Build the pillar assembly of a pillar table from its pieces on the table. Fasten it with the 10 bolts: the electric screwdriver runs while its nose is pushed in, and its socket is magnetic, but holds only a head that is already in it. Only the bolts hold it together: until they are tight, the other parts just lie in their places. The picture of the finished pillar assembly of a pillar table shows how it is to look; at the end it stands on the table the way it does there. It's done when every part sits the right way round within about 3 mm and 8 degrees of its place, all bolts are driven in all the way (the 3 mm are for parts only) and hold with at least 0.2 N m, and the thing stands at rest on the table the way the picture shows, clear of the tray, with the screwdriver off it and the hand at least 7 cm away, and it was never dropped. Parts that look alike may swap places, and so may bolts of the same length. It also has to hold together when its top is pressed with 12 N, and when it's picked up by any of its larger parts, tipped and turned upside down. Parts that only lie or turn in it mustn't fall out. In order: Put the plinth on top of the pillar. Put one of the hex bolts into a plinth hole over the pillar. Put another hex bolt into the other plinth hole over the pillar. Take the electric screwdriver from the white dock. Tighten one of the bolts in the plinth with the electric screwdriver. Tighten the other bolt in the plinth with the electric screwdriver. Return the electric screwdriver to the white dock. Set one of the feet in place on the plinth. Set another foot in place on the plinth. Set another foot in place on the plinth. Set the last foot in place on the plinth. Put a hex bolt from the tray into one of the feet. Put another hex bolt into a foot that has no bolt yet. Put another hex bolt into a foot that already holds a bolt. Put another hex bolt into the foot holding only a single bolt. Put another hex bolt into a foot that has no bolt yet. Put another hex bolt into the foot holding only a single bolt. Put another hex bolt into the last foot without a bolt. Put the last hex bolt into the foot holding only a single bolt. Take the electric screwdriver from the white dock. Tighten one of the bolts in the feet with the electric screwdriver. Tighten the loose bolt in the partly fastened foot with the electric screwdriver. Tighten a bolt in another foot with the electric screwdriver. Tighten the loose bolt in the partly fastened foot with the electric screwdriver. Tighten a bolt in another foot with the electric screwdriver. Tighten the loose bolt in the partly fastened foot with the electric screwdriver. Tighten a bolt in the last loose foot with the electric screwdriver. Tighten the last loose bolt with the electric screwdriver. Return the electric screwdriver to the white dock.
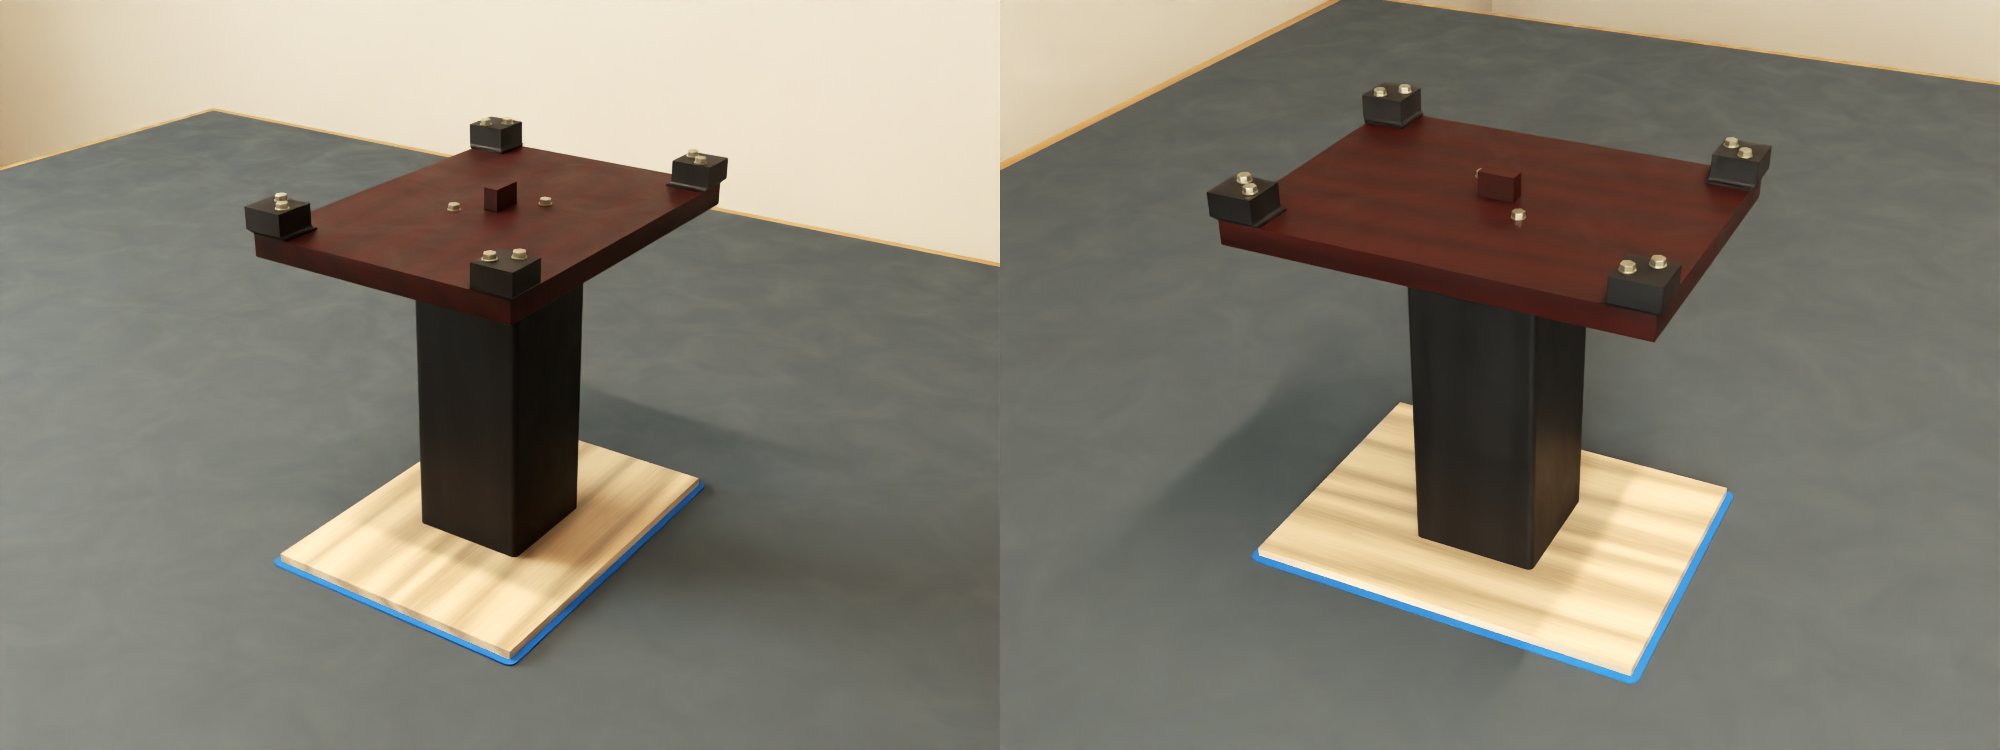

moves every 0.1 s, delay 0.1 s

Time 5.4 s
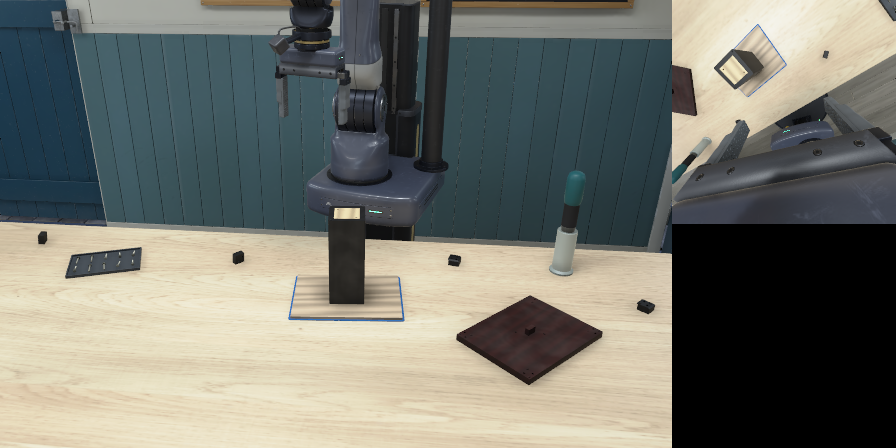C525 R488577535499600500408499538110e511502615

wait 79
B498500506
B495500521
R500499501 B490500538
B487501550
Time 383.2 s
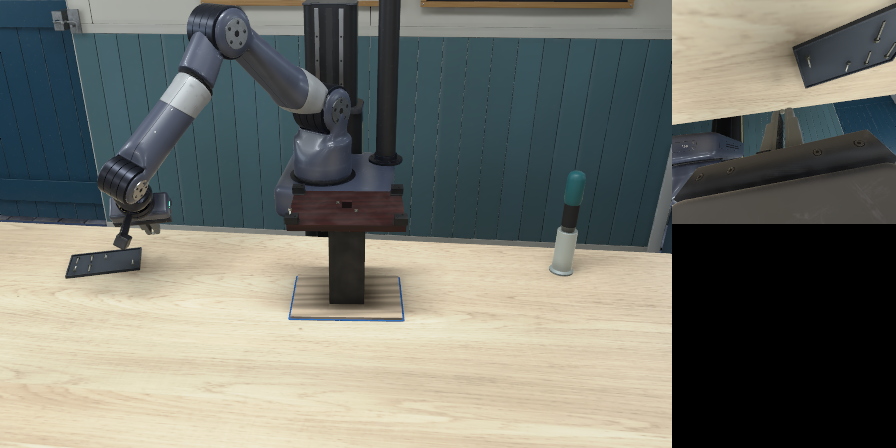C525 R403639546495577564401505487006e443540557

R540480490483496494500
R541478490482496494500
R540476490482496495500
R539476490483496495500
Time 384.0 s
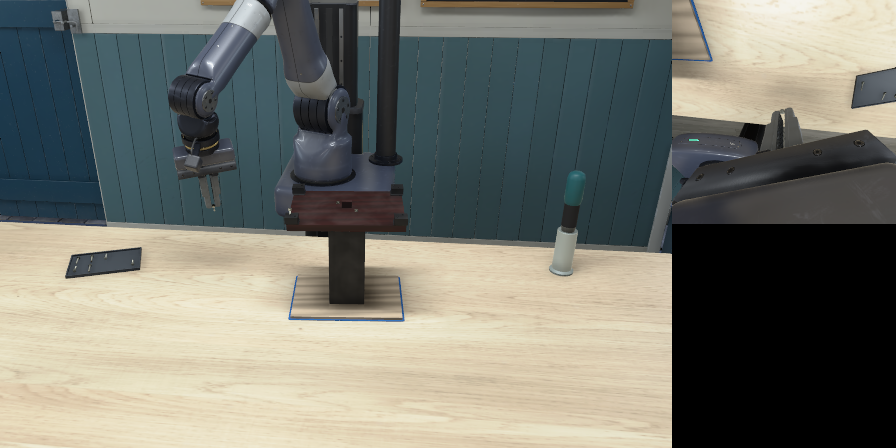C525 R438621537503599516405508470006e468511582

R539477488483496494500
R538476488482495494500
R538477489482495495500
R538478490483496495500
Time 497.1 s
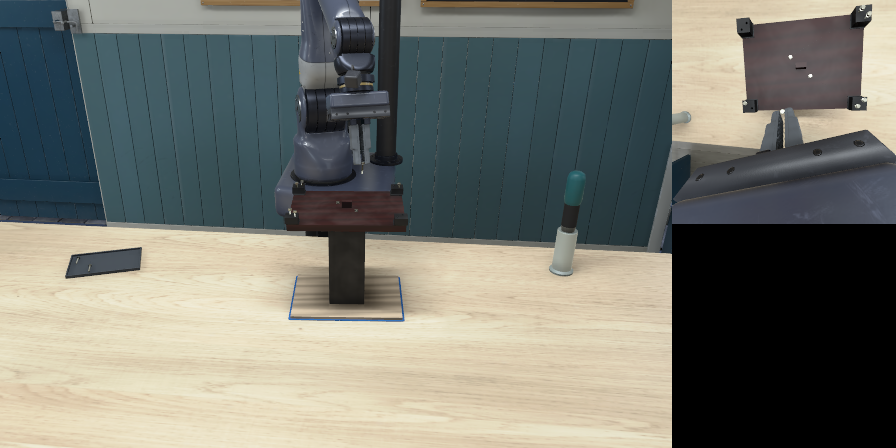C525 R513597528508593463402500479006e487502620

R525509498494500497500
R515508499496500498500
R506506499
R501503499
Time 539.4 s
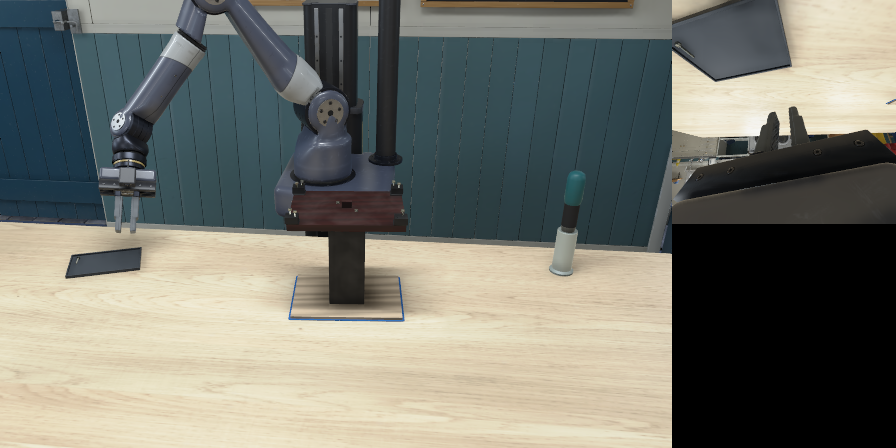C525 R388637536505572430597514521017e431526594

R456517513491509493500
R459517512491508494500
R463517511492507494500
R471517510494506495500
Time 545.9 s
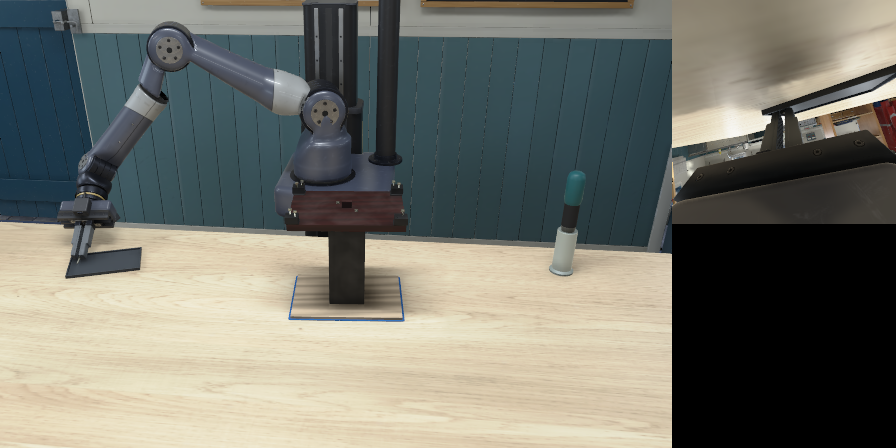C525 R359655545502556417600500502006e407554602

R502491500
R502486500500499501500
R505484498500496503500
R511483496500493505500
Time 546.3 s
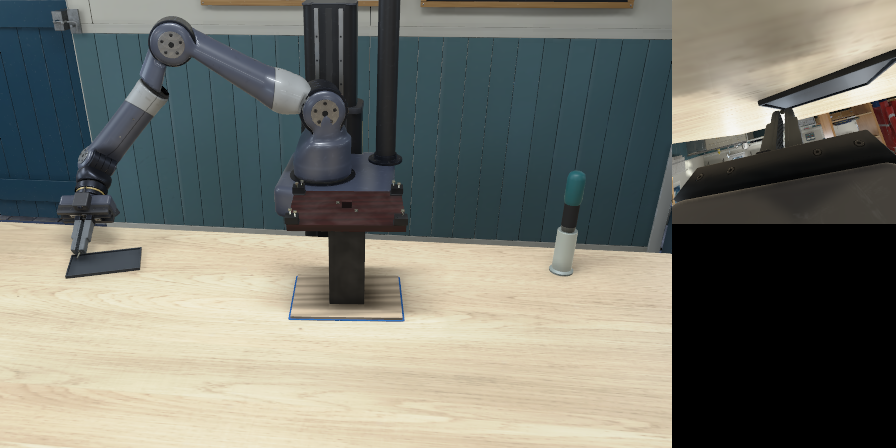C525 R360651545502556417600501503006e408552602

R518485494500490507500
R521487493500487509500
R522489493499486510500
R523489493499485511500
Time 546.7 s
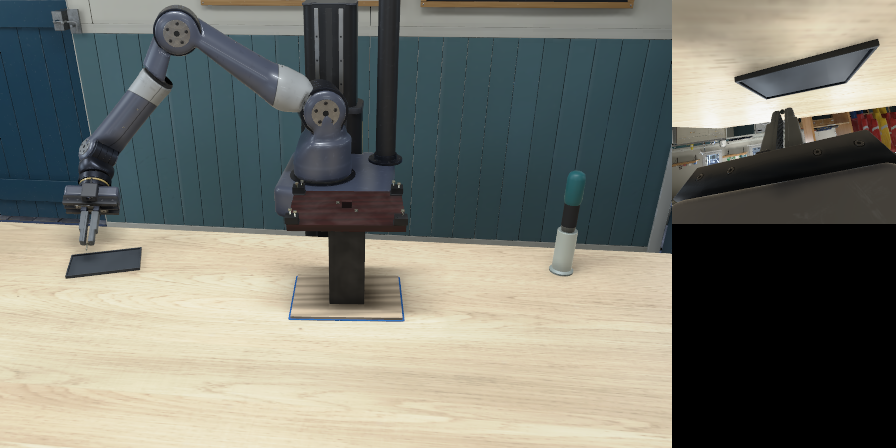C525 R367645542509557418597513520006e412546600

R524488493499484511500
R525489493499484510500
R525489492499485510500
R525489492499485510500
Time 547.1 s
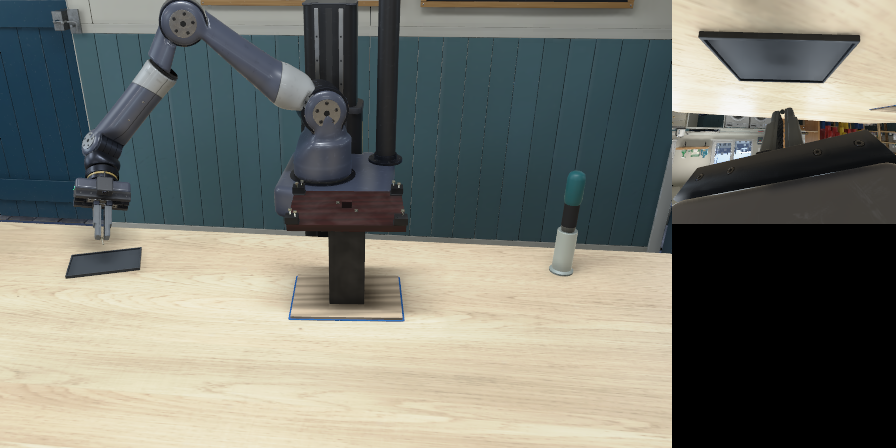C525 R378640539519558421586528542006e416540598

R524489493498485510500
R524490493498484511500
R525490491497484511500
R525490490497484510500
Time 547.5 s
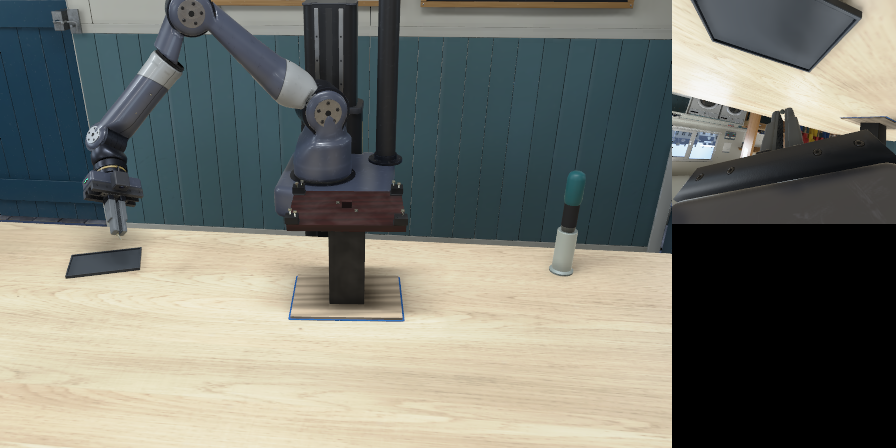C525 R388636535528559425569543559006e421535595

R524490491497484510500
R523489493497485510500
R524489494497485509500
R524489493497484509500
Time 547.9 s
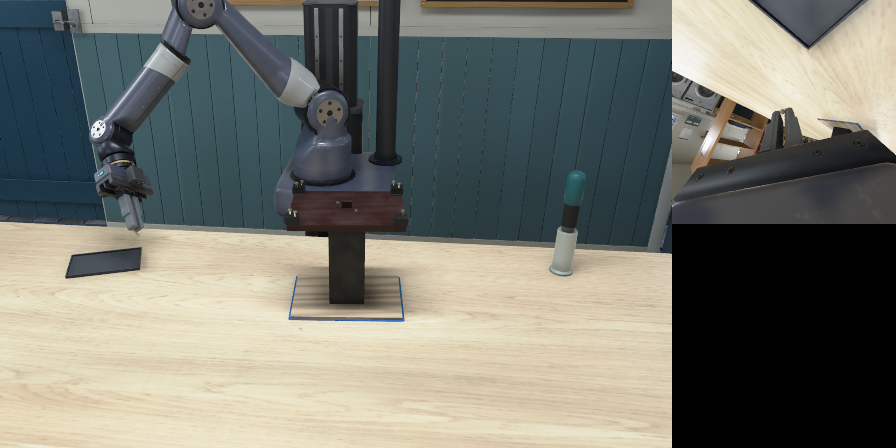C525 R399631532536561430545555571006e426531592

R524490493496484509500
R524490492496485509500
R525490492496484509500
R526489492496484509500
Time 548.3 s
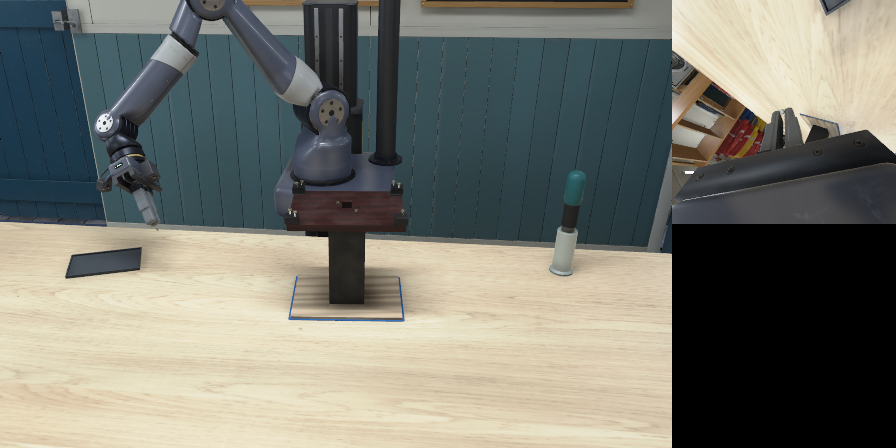C525 R409627528544563436519563575006e432526589

R526488492495484509500
R526488492495484509500
R526489492495484508500
R525491491495484508500
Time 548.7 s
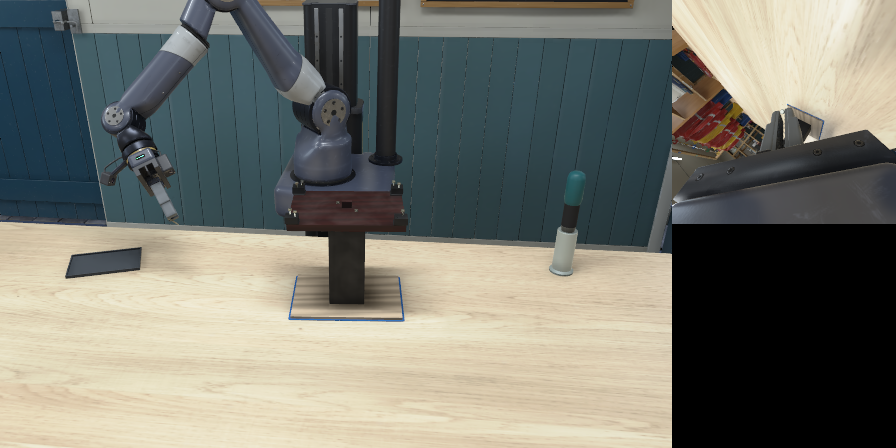C525 R420622524550565443492569572006e439522587

R523491491494484508500
R523490493494484508500
R524489494494484508500
R524491494495484508500
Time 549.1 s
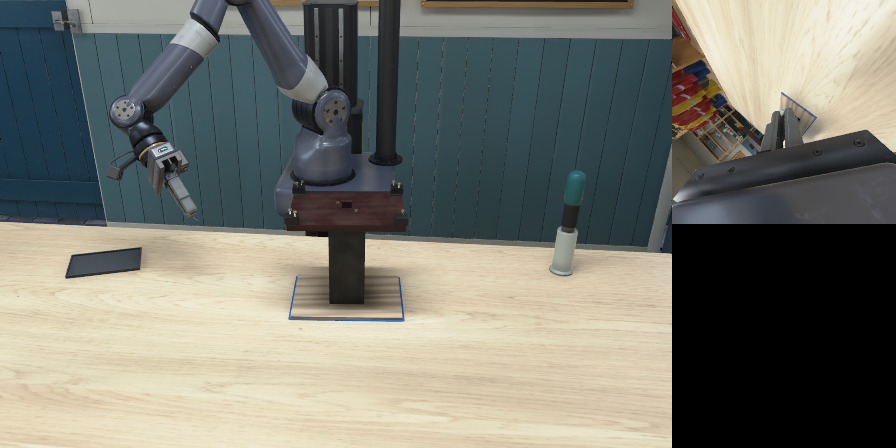C525 R431618521555567450466572560006e445519585

R525491493494484507500
R525490492494484507500
R525489492494484507500
R524489493494484506500
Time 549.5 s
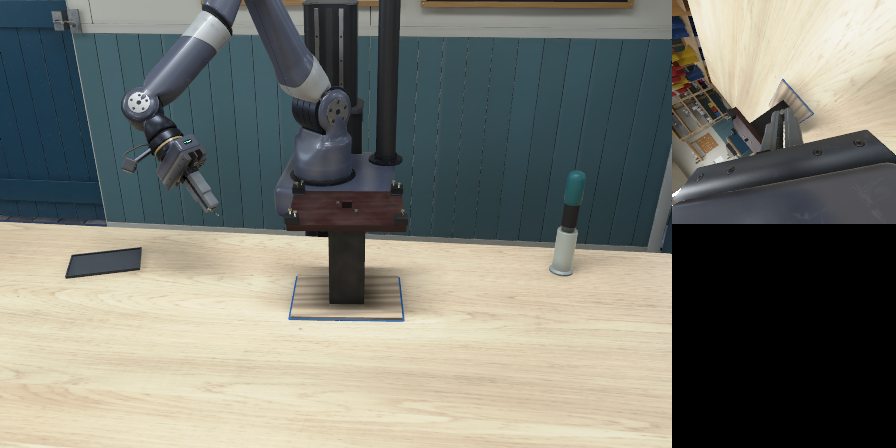C525 R442614517559570459445572543006e452516583

R524490493493483506500
R524490492493484507500
R525489493493484506500
R524489494494484506500
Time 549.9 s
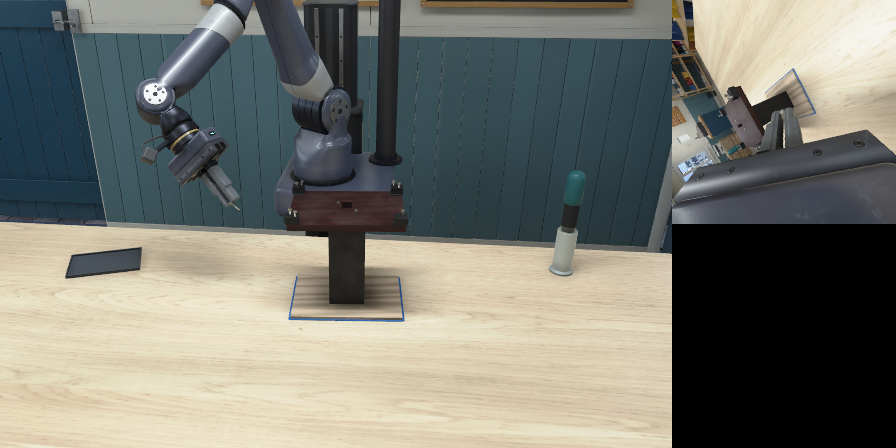C525 R452610514561572467430569520006e458514582

R523489493493483506500
R523489493493483505500
R522489493493484505500
R523489492493483505500
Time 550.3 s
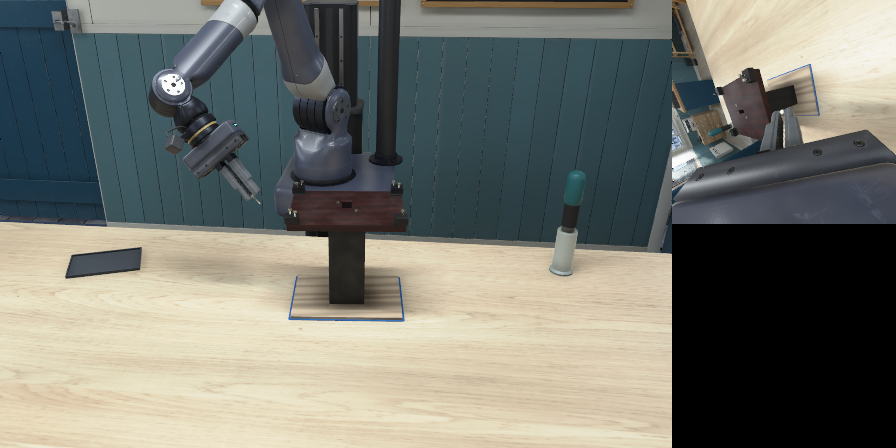C525 R462605510562574475423563494006e464512581

R524491493493483505500
R524492493493484505500
R525492493493484504500
R525494493493483504500
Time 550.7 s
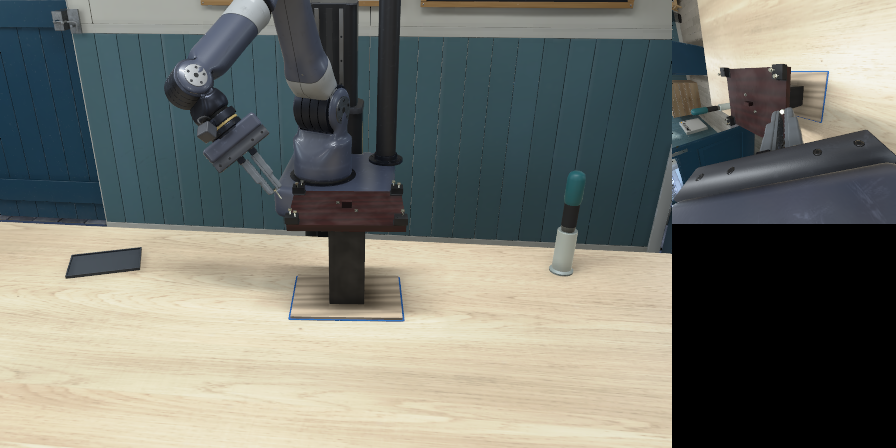C525 R473601507562577483423555468006e469511580

R524497492493483504500
R525498492493483504500
R525498492492483504500
R524497493492483504500
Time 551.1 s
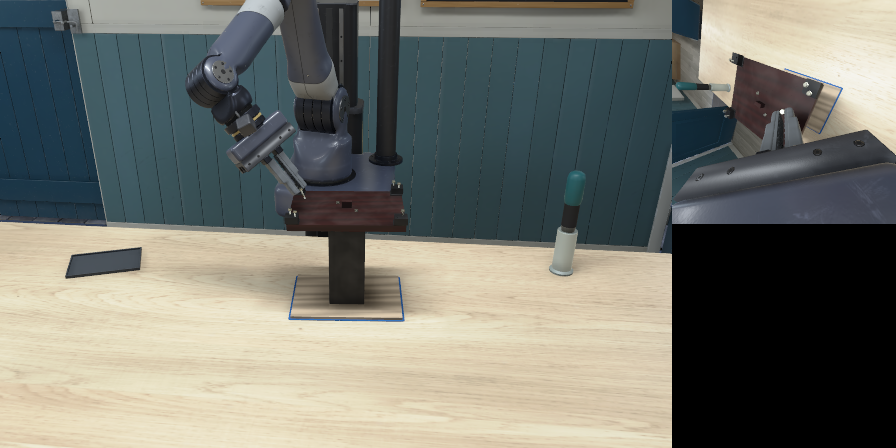C525 R484600503560579491431545443006e474511577

R525498493493483503500
R524499494493483503500
R524499494493483503500
R525497494493483503500
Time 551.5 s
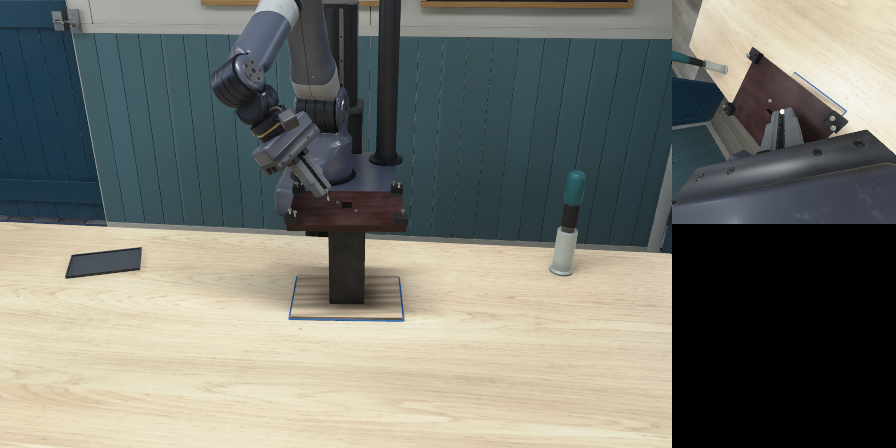C525 R495599500557582498447535422006e478512574

R524498493493483503500
R523500492493483502500
R524500493493483502500
R525498494493483502500
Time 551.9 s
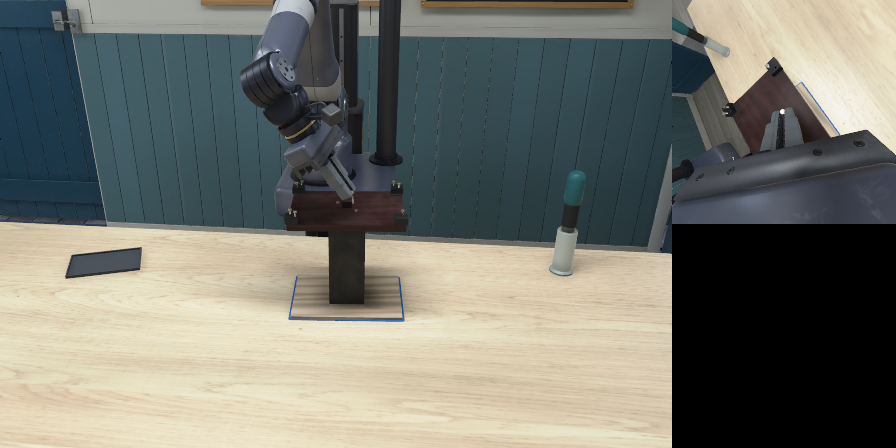C525 R506599496554584504469524408006e482514571

R525498494493483502500
R524498493493483502500
R522499493493484502500
R520501494494485501500
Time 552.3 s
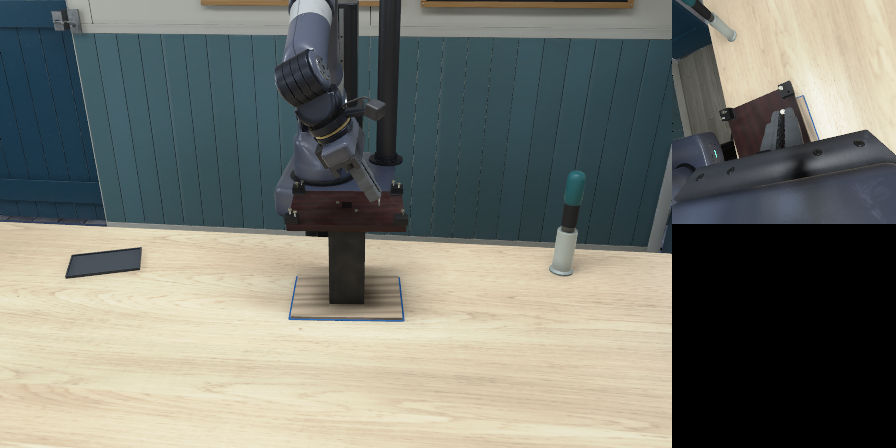C525 R517599493549587509493514401006e488516567

R516503495496488501500
R511505497497492501500
R506506498498495500500
R502505499
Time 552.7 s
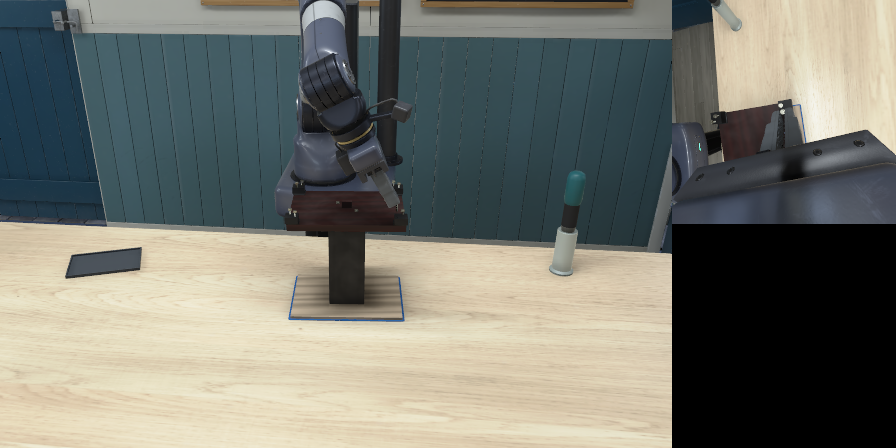C525 R523601491546588511510508401006e491518563

R500503500
hold
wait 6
R499500501
hold
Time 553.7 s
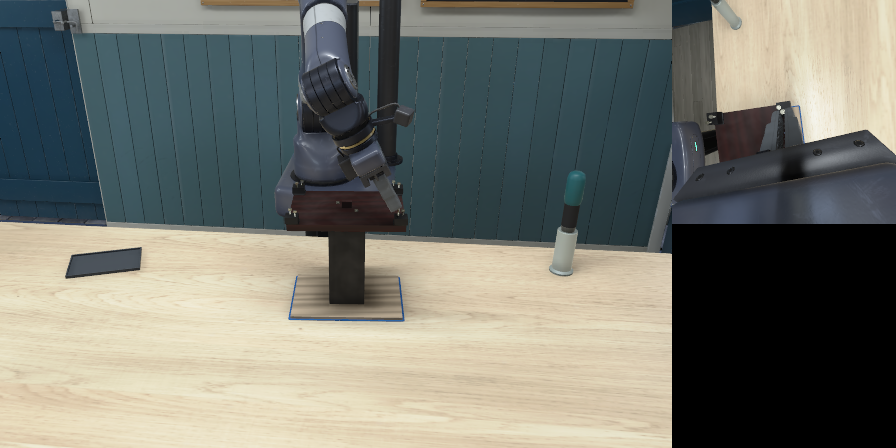C525 R523602490546588512511508401006e492519562

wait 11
R499500501
R499501501
hold
R499500501
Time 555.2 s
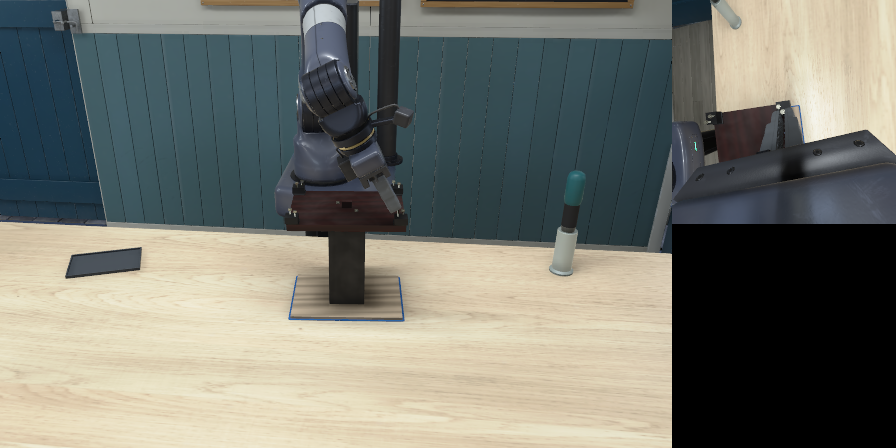C525 R523603490546588512511508401006e492519562

R499500501
R500501502
hold
hold
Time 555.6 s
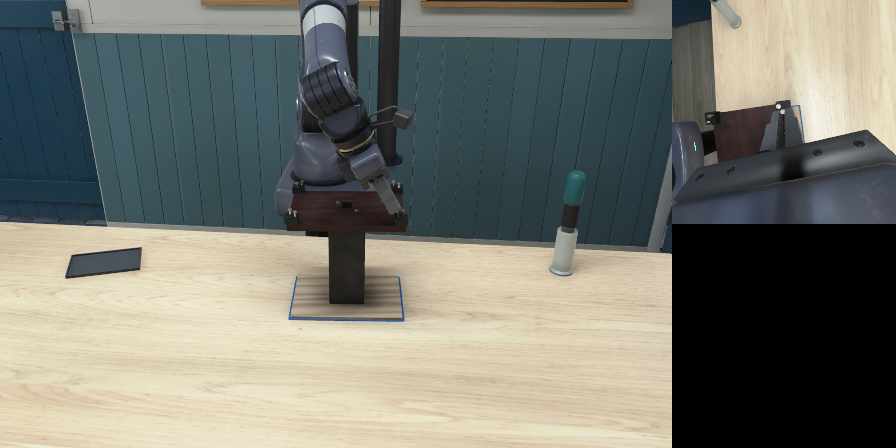C525 R523603490546588512510508401006e492519562

hold
hold
R499500500
R500501500
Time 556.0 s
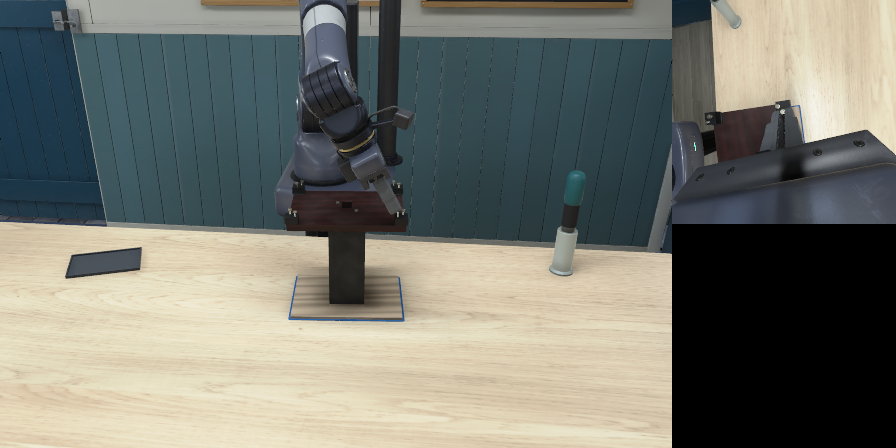C525 R523603490546588512511508401006e492519562

R500502500
R500503501
R500504501
R500503501
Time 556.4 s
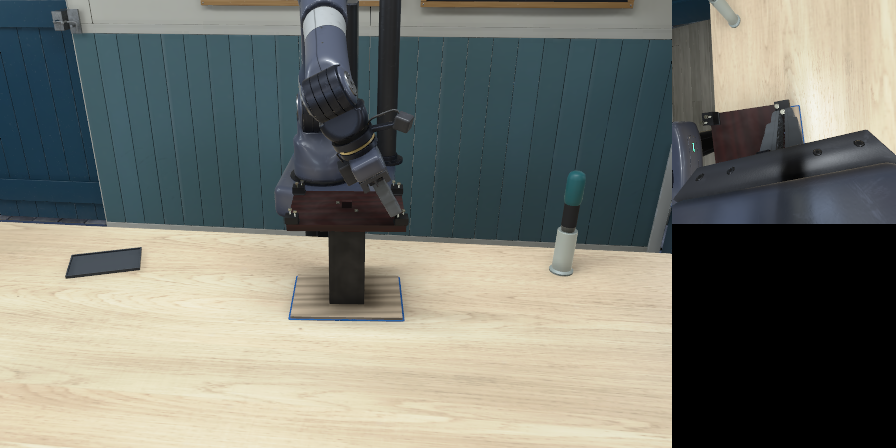C525 R523605490546588512511508401006e492520561

R500502501
R500502501
hold
hold
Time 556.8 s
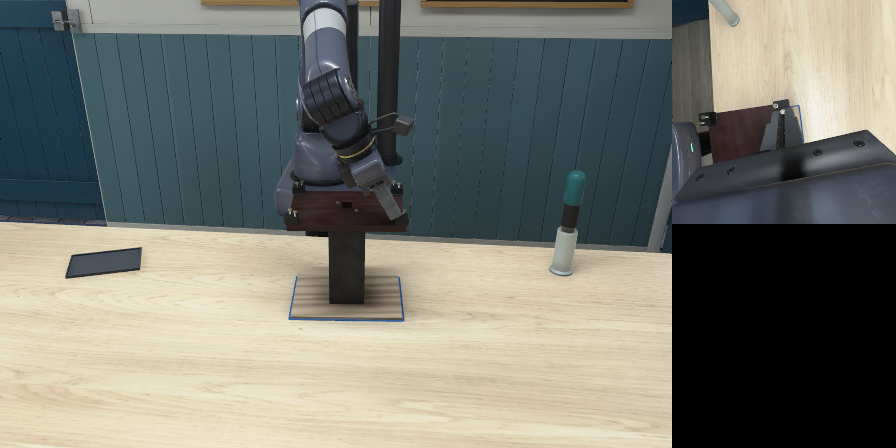C525 R523606490546588512511508401006e492520561

hold
hold
hold
hold
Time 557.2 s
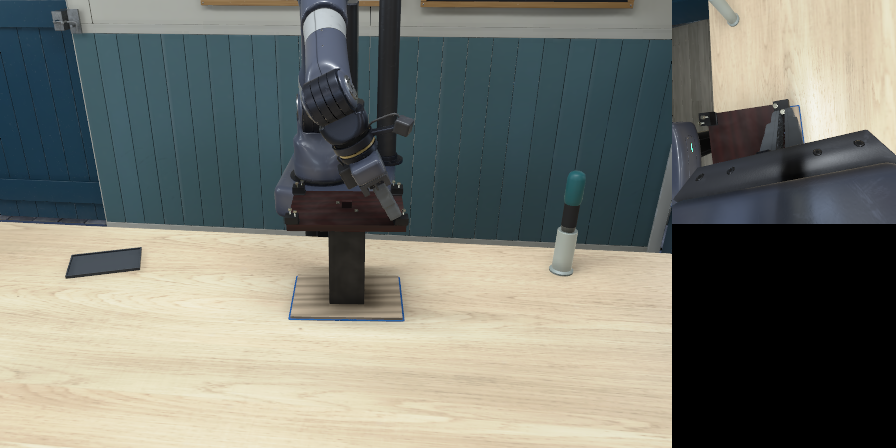C525 R524606490546588512511508401006e492520561

hold
hold
hold
hold
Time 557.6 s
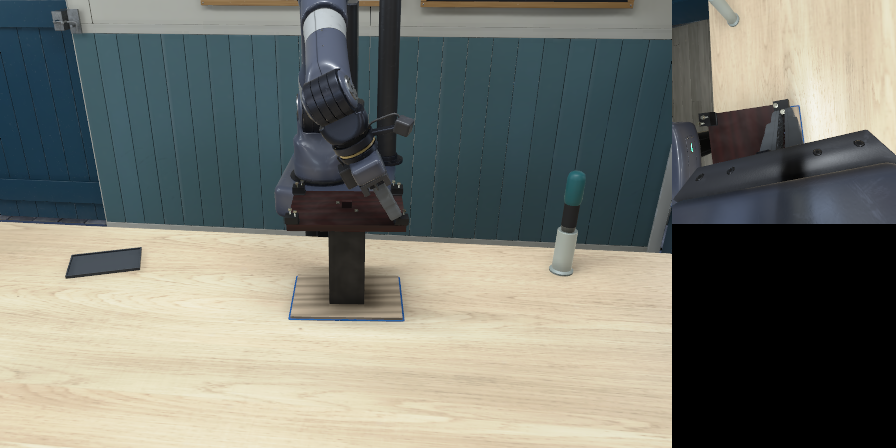C525 R524606490546588512511508401006e492520561

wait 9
R499499501
hold
hold
R499499501
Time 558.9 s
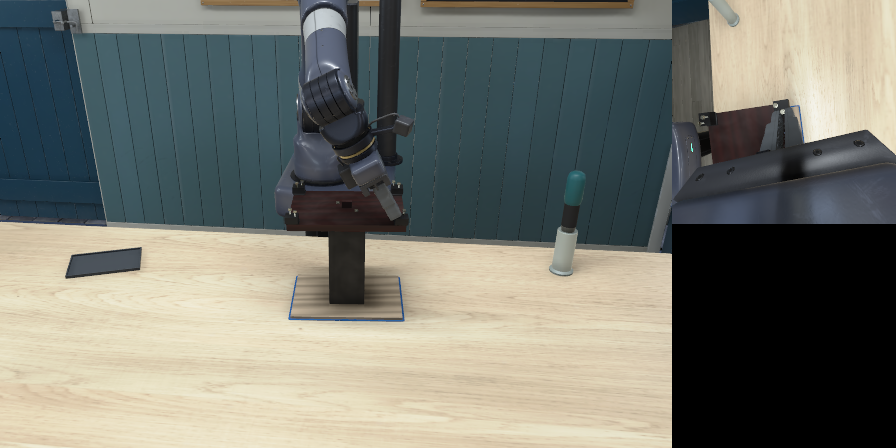C525 R523606490546588512511508401006e492520561

hold
hold
hold
hold
